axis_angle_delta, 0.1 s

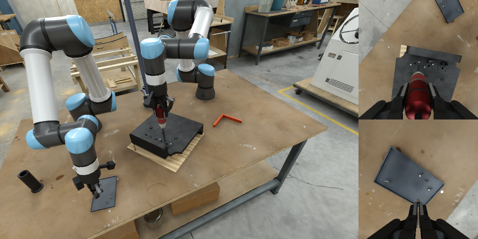R 588 -401 67, 5 -15 -99, 92 39 -1, 2. L 462 -55 265, 0 0 -100, -72 -69 0, 37. Camera 1076 -218 724, -72 29 -63, 41 91 -5

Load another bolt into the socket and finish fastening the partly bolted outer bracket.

right position: -0.1 0.9 0.2; rotation: 0.90 0.44 0.05 9.4
left position: 0.0 0.0 -0.4; rotation: 0.82 -0.54 -0.17 0.3; gripper: 2.7
